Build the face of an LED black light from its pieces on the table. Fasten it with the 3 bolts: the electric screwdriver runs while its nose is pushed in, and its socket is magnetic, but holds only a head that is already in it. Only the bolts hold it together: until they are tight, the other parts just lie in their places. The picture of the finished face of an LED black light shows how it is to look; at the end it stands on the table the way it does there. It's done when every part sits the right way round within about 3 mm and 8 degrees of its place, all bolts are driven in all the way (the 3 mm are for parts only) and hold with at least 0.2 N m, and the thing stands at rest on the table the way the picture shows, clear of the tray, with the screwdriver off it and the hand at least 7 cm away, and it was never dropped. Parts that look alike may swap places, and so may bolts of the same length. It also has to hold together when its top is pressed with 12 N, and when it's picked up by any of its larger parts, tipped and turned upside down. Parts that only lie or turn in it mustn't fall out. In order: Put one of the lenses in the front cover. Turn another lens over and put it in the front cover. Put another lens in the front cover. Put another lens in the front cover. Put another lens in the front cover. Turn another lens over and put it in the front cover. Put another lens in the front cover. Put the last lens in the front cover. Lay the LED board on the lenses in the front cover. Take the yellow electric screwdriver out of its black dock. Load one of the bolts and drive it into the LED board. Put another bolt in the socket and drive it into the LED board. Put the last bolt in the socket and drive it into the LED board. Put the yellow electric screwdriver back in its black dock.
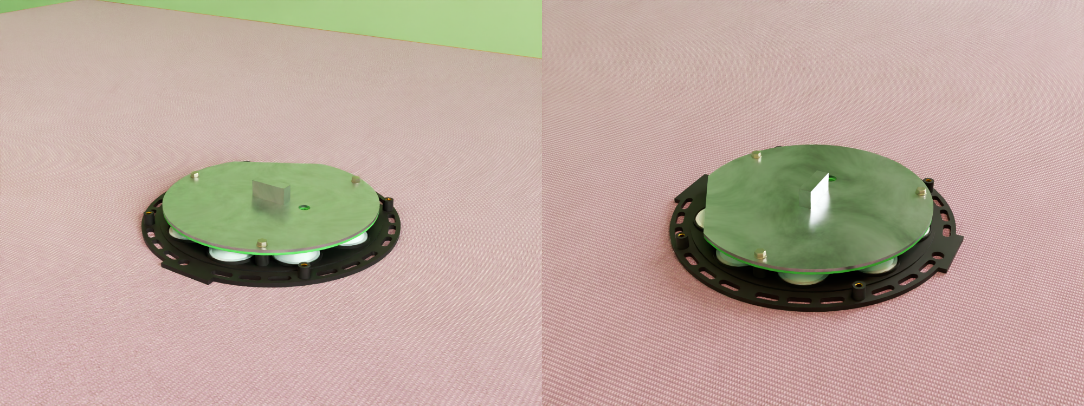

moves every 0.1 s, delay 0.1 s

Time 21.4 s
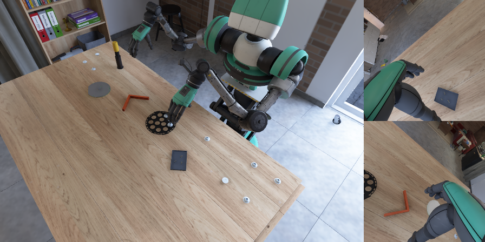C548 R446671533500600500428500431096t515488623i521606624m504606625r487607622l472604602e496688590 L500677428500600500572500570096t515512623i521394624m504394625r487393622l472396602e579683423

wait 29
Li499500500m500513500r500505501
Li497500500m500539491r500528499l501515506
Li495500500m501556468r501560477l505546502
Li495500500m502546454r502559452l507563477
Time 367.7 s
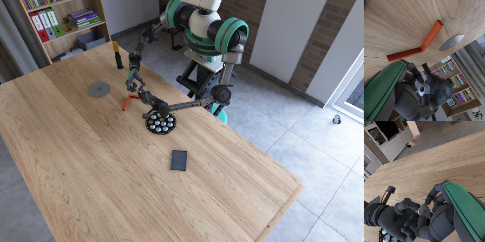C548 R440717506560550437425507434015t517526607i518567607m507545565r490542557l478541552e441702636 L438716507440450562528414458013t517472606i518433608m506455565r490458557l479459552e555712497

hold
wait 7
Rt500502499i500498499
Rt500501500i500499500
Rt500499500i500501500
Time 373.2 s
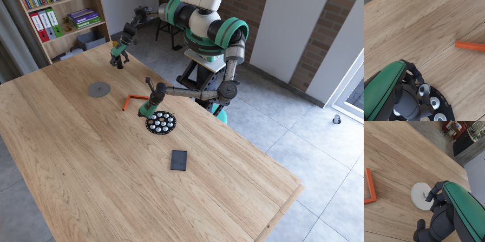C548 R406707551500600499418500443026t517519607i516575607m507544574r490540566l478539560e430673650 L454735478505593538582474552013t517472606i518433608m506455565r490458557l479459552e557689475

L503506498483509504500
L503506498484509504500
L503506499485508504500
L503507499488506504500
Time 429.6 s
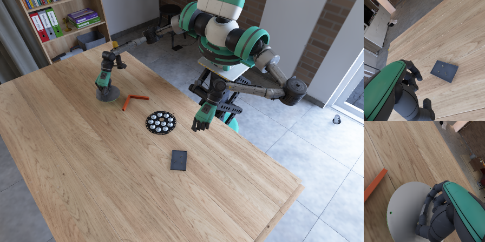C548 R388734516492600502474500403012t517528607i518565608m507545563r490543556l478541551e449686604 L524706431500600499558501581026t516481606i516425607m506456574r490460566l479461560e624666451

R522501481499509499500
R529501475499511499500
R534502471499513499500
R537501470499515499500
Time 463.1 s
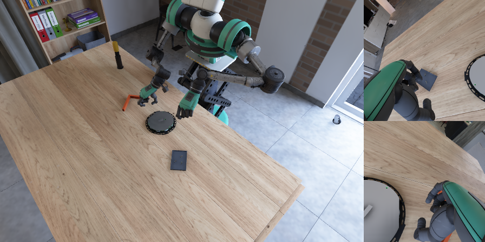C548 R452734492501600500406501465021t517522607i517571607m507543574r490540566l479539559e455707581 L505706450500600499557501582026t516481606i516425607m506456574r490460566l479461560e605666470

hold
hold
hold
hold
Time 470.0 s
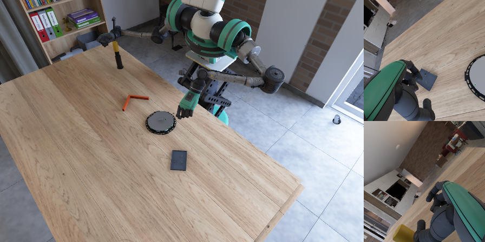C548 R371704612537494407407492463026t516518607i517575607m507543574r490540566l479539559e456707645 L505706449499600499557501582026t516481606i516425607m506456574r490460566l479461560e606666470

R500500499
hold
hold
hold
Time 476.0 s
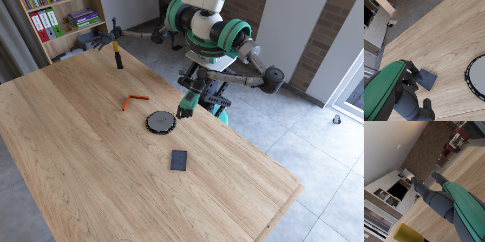C548 R371704612538493408408492462049t571584588i532645595m505652604r478643599l453614593e456707644 L505706449500600499557501582026t516481606i516425607m506456574r490460566l479461560e606666470

hold
hold
Rt499500500
hold
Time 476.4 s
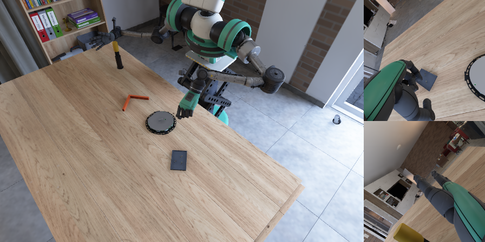C548 R371704612538493408408492462049t568588586i535646593m506657597r477648593l451624582e456707644 L505706449500600499557501582026t516481606i516425607m506456574r490460566l479461560e606666470

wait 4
Ri500498502m500498502r500498502l500499501
R502499499i499493508m500493509r501493508l501495506
R503499497i499498503m500497504r501497503l500498503
R505500495t499501500i499497503m500497504r501497504l500499502
R507499493t497502499i499496505m500497503r501494506l501498503
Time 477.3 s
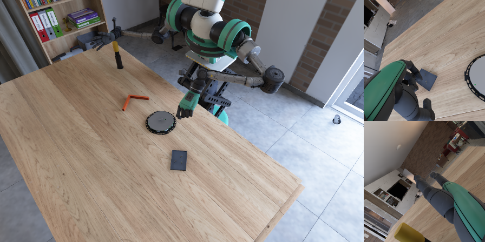C548 R372704611538493408408492462045t569588586i534643598m506652604r478643598l451621586e457708644 L505706449500600499557501582026t516481606i516425607m506456574r490460566l479461560e606666470

R508499491t495503499i499494506m500497503r501493507l501496504
R509499490i499494506r501493507
R509500490t499501500i500498502m500502497r500499502
R509499490t502499501i500502498m500503497r500502498l500501499
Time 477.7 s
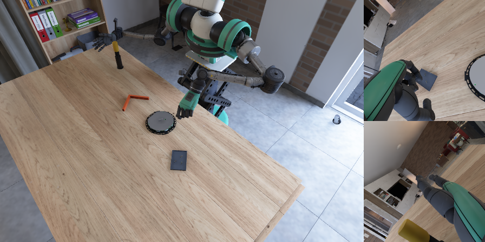C548 R375704608538493408408492462036t564591585i533636604m506646610r479637605l453617590e461711643 L505706449500600499557501582026t516481606i516425607m506456574r490460566l479461560e606666470

R509499491t504497501i501509490m500508490r499510489l498505494
R509499491t504497501i502509489m500509489r498511488l498506492
R514499487m500508490
R521499483
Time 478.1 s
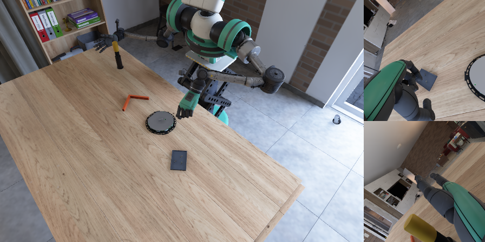C548 R379704604538493408408492463044t567588586i534643597m506651605r478645597l451621585e465714642 L505706449500600499557501582026t516481606i516425607m506456574r490460566l479461560e606666470

R523499481i500501499
R521498481
R516499485m500503496
R512500489
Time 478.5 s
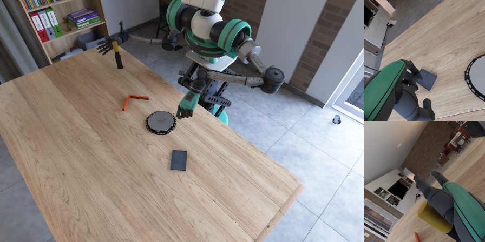C548 R388703596538493408408492463048t569587587i535646593m506654601r477647595l451623581e475718640 L505706449500600499557501582026t516481606i516425607m506456574r490460566l479461560e606666470

R510500491
R509500492
R506500495
R502500498
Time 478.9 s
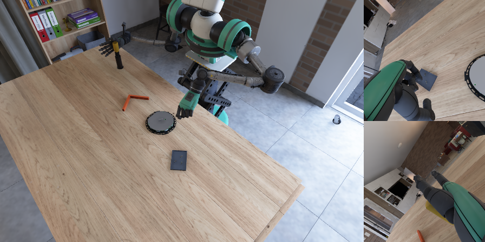C548 R393703592538493408408492462049t569587587i534646593m506656600r477647595l451624581e481720639 L505706449500600499557501582026t516481606i516425607m506456574r490460566l479461560e606666470

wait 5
Rt499501500
Rt499500501i499494507
Rt495495507i494455527m500477519r501495506l500499503
Rt485487513i488411512m499421525r506447527l505478519
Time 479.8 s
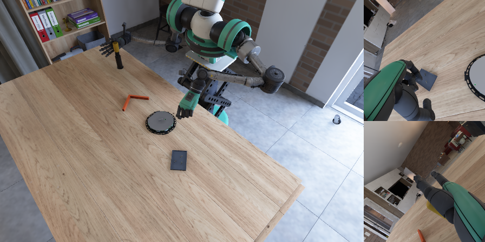C548 R394703592538493408408492462047t568587587i534642598m506655600r477647595l451624581e480720638 L505706449500600499557501582026t516481606i516425607m506456574r490460566l479461560e606666470

Rt474483514i488406468m499389488r512402506l519434519
Rt472484508i493443445m500413447r512402457l527417484
Rt481492503m500462445r506446437l520441456
Rt490494501i500500481l511479458
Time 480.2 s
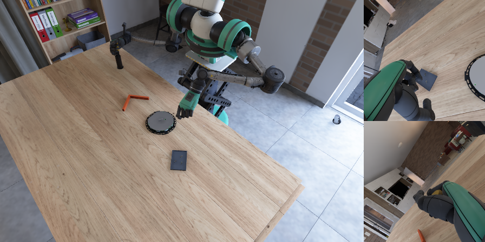C548 R394703592538493408408492462000t540569602i521541579m505540583r489539585l472544588e481720638 L505706449500600499557501582026t516481606i516425607m506456574r490460566l479461560e606666470

Rt495497500i500503484m500500490r500501484l503499480
Ri500503486m500502490r500504486l501501483
Rt497499498i500505486m500503489r500506488l501503483
Rt498498498i500506486m501504489r500506485l501504482
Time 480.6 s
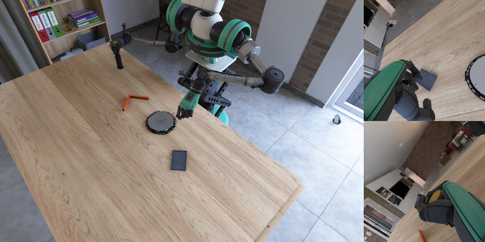C548 R394703591539492408408491462000t534564603i520537574m505536574r490533570l476534569e480720638 L505706449500600499557501582026t516481606i516425607m506456574r490460566l479461560e606666470

Rt498499497i500507485m501505488r499508486l501505482
Rt499500498i500508484m500506487r499508484l501506481
Rt499500499m500507487r499510485l501507481
Rt499499501i500509484m500508486r499511484l501508480
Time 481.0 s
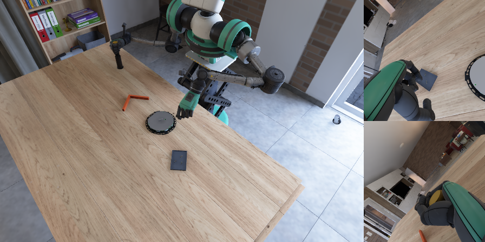C548 R394703590539492408408491462000t534562600i520536573m505535572r490532568l477533567e480720638 L505706449500600499557501582026t516481606i516425607m506456574r490460566l479461560e606666470

Ri501509484m500509486r499511484
Rt500501501l501509481
Rt500503499m500509486r499511484l501509480
Rt500504499i500509484r500511484
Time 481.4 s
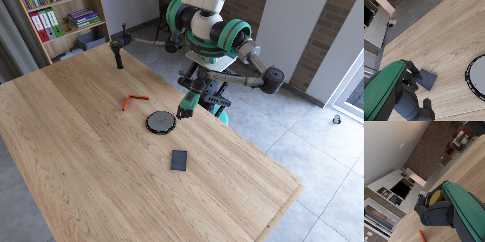C548 R394703590539492408408491462000t535561602i520535572m505534571r491531567l478532566e480720638 L505706449500600499557501582026t516481606i516425607m506456574r490460566l479461560e606666470

Rr500511483l501509479
Rt499504499
Rt499504499
Rt499505499
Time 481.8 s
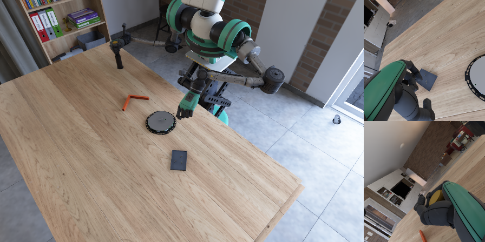C548 R394703590539491408408491462000t536561604i520535572m506533571r491531566l478531565e480720637 L505706449500600499557501582026t516481606i516425607m506456574r490460566l479461560e606666470

Rl501510479
Rt500506498
Rt500507497r499512484
Rt499508496l501510479
Rt499509495
Rt499510494
Rt499510493m500510487l501510479
Rt498511493
Rt498511493
Rt498511493
Rt498511492
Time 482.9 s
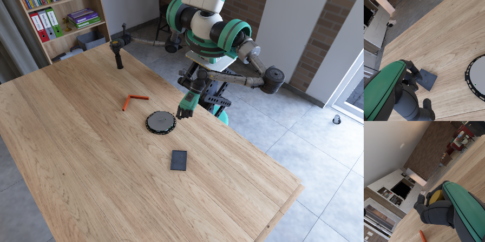C548 R394703590539491408408490462000t537563603i520535572m506533571r491531566l479531564e480720637 L505706449500600499557501582026t516481606i516425607m506456574r490460566l479461560e606666470

Rt498511492
Rt498510493m500510488
hold
Rl500510480
R500496504
R500489503
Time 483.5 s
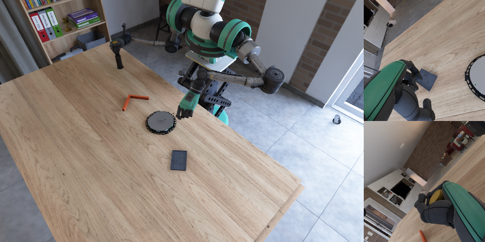C548 R394703590539491408408491462000t537566601i520535572m506534570r491531566l479531564e480720637 L505706449500600499557501582026t516481606i516425607m506456574r490460566l479461560e606666470

R501479503
R502471503m499510488
R501466501e497494513
R499462500l499510480
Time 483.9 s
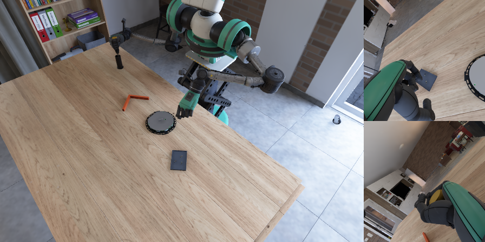C548 R394692591538492408408492462000t537566601i520535572m505534570r491531566l479531564e480719641 L505706450500600499557501582026t516481606i516425607m506456574r490460566l479461560e606666470

R499458500t497509495i500509484
R500457500
R502461494501500500500
R505468481501498500500
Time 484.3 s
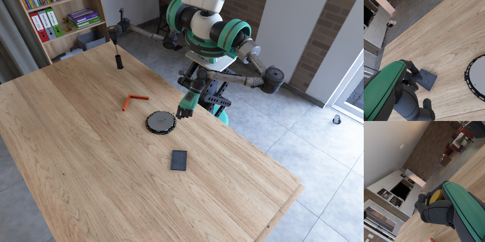C548 R394675590538493408408492462000t536565602i519535572m505534570r491530566l478530564e475716645 L505706450500600499557501582026t516481606i516425607m506456574r490460566l479461560e606666470

R508478468501497500500r498512485
R511489458501496500500
R513496453500495500500
R514497452500495500500
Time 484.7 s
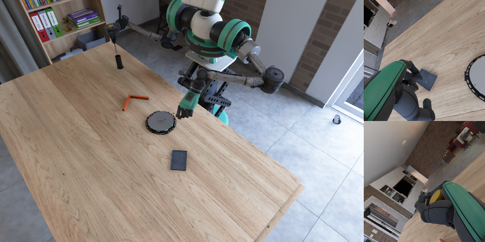C548 R399669573544493411410492456000t536565602i519535572m505534570r491530566l478530564e472716642 L505706449500600499557501582026t516481606i516425607m506456574r490460566l479461560e606666470

R514497452501495500500
R514498451501496500500
R513498451501496500500
R512497452501496500500m500510489
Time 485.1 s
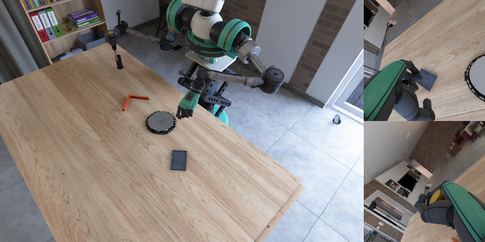C548 R404668555550493414413493451000t536566602i519535572m505534570r491530565l478530563e469717639 L505706449500600499557501582026t516481606i516425607m506456574r490460566l479461560e606666470

R512497452501495500500t497509493i501508484
R513497451501495501500r499512486
R513497451501495500500
R511498452501495500500t497508494
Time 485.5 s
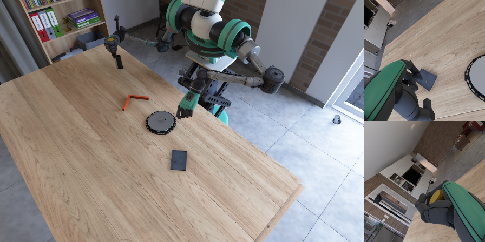C548 R410667534557493418418493444000t536566601i519535572m505534570r491530565l478530563e462716632 L505706449500600499557501582026t516481606i516425607m506456574r490460566l479461560e606666470

R510498455501495500500
R511499460501496500500t497507495
R509499469501497500500
R506499479501498501500t498507496i502508484
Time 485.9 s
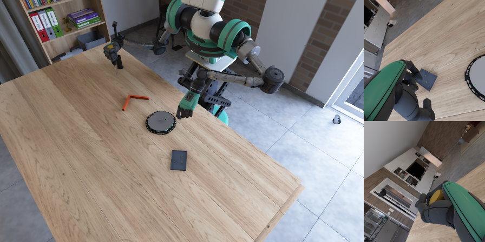C548 R416666514564493423423494437000t535566600i519535572m505534570r491530565l478530563e455715620 L505706449500600499557501582026t516481606i516425607m506456574r490460566l479461560e606666470

R503499488
hold
R500499499t498507496
R500499500
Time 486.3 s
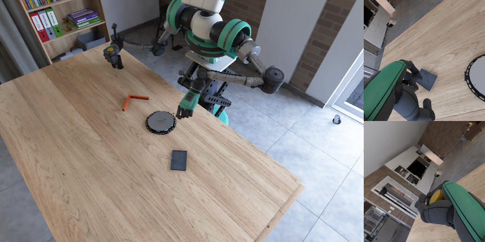C548 R417666511564493424423493436000t536566601i520535572m505534570r491530565l478530563e454715617 L505706449500600499557501582026t516481606i516425607m506456574r490460566l479461560e606666470

hold
Rr499513487
Ri501508483
Rl500511481
hold
B500505500
B500515500
Rt497507496 B500528500
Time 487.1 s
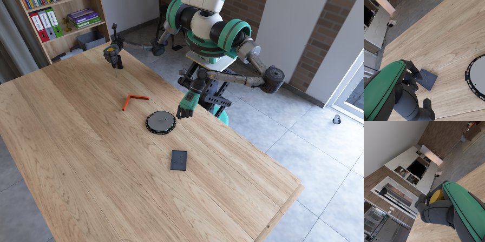C548 R418666510564493423423493436000t536566601i519535572m505534570r491531565l478530563e456715616 L507706448500600499557501582026t516481606i516425607m506456574r490460566l479461560e608666468

B500539500
Rm501510490 B500547499
B500551499
B500552499
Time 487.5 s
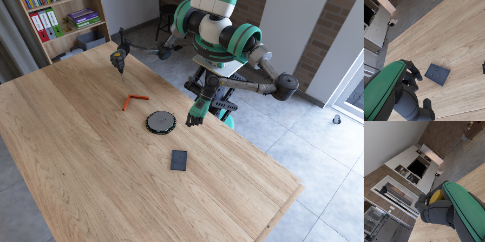C548 R432666495564494423423493436000t536565602i519535572m506534570r491531566l478530563e470715602 L521706434500600499557501582026t516481606i516425607m506456574r490460566l479461560e621666455

B500549500
Rm500510489 B500543500
B500534500
Rl500510481 B500523499
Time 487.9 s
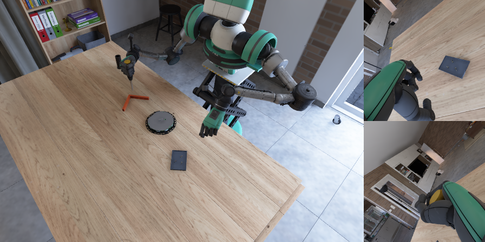C548 R445666483564494423423493437000t536565602i519535572m506534570r491531566l478530563e481715591 L533706421499600500557501582026t516481606i516425607m506456574r490460566l479461560e632666444

Ri502508483 B500511500
Rt498506496
Rm499510489
hold
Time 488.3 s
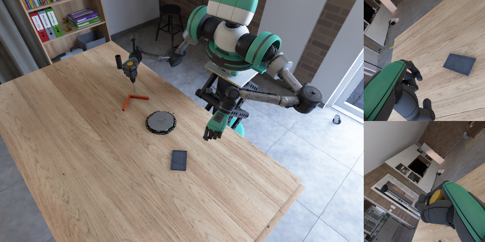C548 R447666481564493423423493437000t536565602i520535572m506534570r491531566l478530563e485715587 L536706419500600499557501582026t516481606i516425607m506456574r490460566l479461560e636666440

hold
hold
hold
hold
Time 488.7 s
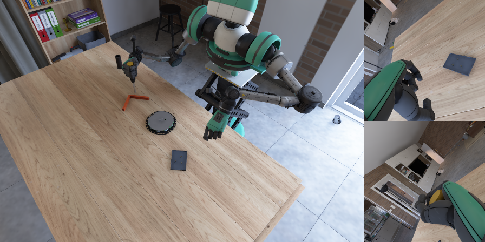C548 R447666480564493423423493437000t536565602i520535572m505534570r491531566l478530563e485715587 L536706419499600499557501582026t516481606i516425607m506456574r490460566l479461560e636666440

hold
Rt498507495
hold
hold
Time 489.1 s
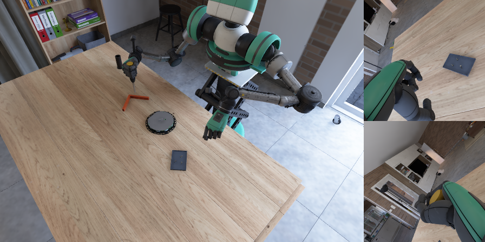C548 R447666481564493423423493437000t537565601i520535572m505534570r491531566l478530563e485715587 L536706419500600499557501582026t516481606i516425607m506456574r490460566l479461560e636666440

hold
hold
hold
Rt497506497
Rm500510489
hold
hold
hold
hold
Ri501508484
Rl499510481
hold
hold
Rt498507496
hold
hold
hold
Rl500511481
hold
hold
hold
Rr499513487
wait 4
Rm501510490
hold
Rr498513487
hold
hold
Rt497508496m500510490
hold
hold
Rm499510489
hold
hold
Rt498508494
Rr499513487
hold
R500499500 Lt501498500i500502500
R498500497500500498500 L498502500500497501500t501492500i501508500
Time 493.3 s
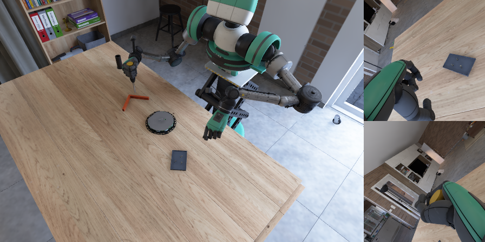C548 R447666481564493423423493437000t536565601i519535572m505534570r491531566l478530563e485715587 L536706419500600499557501582026t516481606i516425607m506456574r490460566l479461560e636666440

R496500492500500494500 L495505500500494501500t501488500i501512500
R493501486500501489500 L492508500500490502500
R491503482500501486500i502508484m500510489 L490510500500486502500t501495500
R489506480500501484500 L488512500500483502500t500502500i500501500
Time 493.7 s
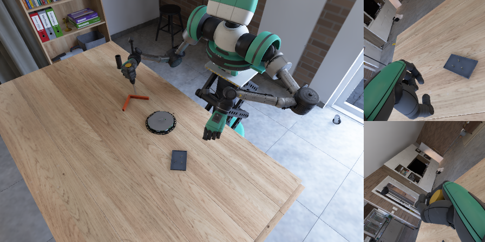C548 R445666476562485423422503437000t536566601i519535572m505534570r491531566l478530563e485715583 L533709419497600499548502588009t517470607i518436608m506456574r490460566l479461560e631671438

R488508478500501483500 L487513500500482503500t500500498i501507497m500500498r500500498l500500498
R489511477500501482500 L487513501499482503500t501490495i503515493m500500497r500500497
R490513477500502482500 L487512501499482503500t502484492i504517491m500500497r500500497l501500497
R490516478500502482500 L487511501500481503500t500501502i499495503m500500502r500500502l500500501
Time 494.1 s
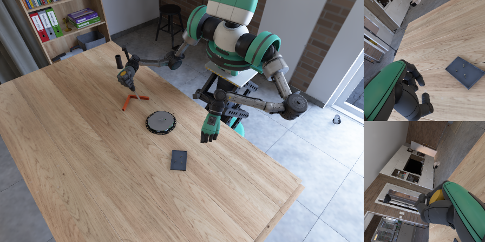C548 R440669468557471423425520437000t537566601i520535572m505534570r491531566l478530563e485714577 L528714419494600498526503597004t517468605i519443605m506456572r490460564l479461558e623677437

R489517478500501482500 L488511501500481503500m500500502r500500502
R491518477500501481500 L487513501500482503500t499507504m500500502r500500502
R492519477500502481500 L485516500500482503500m500500501r500500501
R493521478500502482500e500498489 L484518500499482503500e471513505
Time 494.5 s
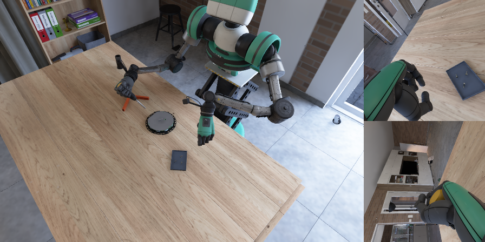C548 R435677456543454422434542438000t537566601i520535572m505534570r491531566l478530563e488715567 L521720419489599496494504600006t517468606i518438608m506456573r490460565l479461559e608687439

R493524478500501482500l500511481e497496492 L483517501499482503500
R494525478500501481500e496495492 L482516501500482503500
R496527478500501481500e495494492 L483516501500482503500
R498529479501501482500e497495491 L485515501499482503500
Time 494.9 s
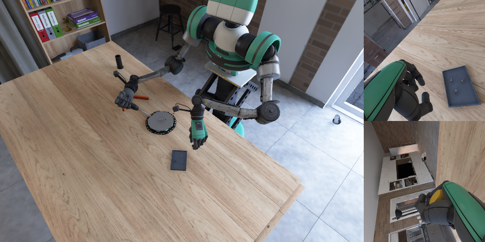C548 R432688446528443422447558439000t537566601i520535572m505534570r491531566l479530563e487713562 L514728418487599492467503594006t517469606i518438608m506456574r490460566l479461559e595692442

R499531480501501482500t497508496 L486514500499482503500
R500531479500501481500 L488513501500482504500
R502531479500501481500 L490513501500484503500
R504530480500501483500t497508495 L493516500500489502500
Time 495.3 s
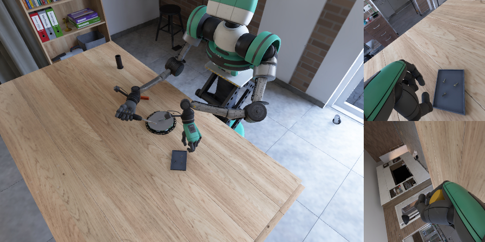C548 R431700438513438422462569439000t537565602i520535572m505534570r491531566l479530563e489712556 L508733418485598488445501584006t517469606i518438608m506456574r490460566l479461559e587695446

R505527481500501485500 L494517500500493501500
R505521485501501489500 L497517500500497501500
R503513490501501492500 L499515500
R502506495 L500509500
